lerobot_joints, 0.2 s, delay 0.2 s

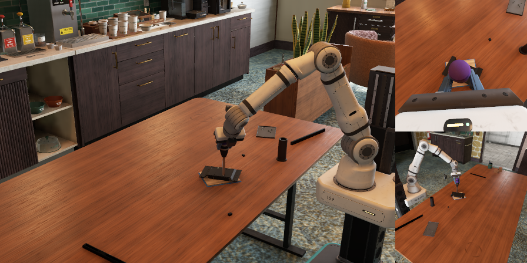R joints 39 22 108 -48 57 114, 367 -427 164, -34 -52 -78, -83 55 0, 37. Torso joints 380. Base. Camera 1685 611 930, -69 -62 -39, -67 74 0
{"j1.pos": 39.1, "j2.pos": 22.1, "j3.pos": 107.8, "j4.pos": -48.0, "j5.pos": 56.6, "j6.pos": 114.0, "grip.pos": 34, "t1.pos": 380.0, "forward.pos": 0.0, "left.pos": 0.0, "turn_left.pos": 0.0}

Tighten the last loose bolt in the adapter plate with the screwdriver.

{"j1.pos": 39.2, "j2.pos": 22.5, "j3.pos": 107.8, "j4.pos": -47.9, "j5.pos": 56.3, "j6.pos": 114.1, "grip.pos": 1, "t1.pos": 379.8, "forward.pos": 0.0, "left.pos": 0.0, "turn_left.pos": 0.0}
